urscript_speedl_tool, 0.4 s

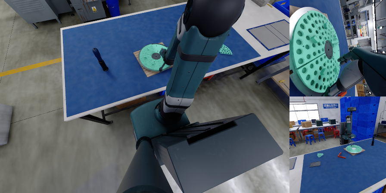R 171 603 562, 43 84 33, -47 -10 88, 96, tips 16 -11 123, 21 103 125, 4 102 126. Base. Camera 676, 0 93 36, 100 0 0

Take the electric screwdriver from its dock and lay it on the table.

speedl(in_tool([-0.017, 0.005, -0.031, 0.00, -0.01, -0.01]), a=5)
rq_move(1)
set_thumb([-0.001, 0.009, 0.001])
set_index([0.001, -0.004, 0.002])
set_middle([0.000, -0.004, 0.001])
set_base([0.000, 0.000, 0.000])
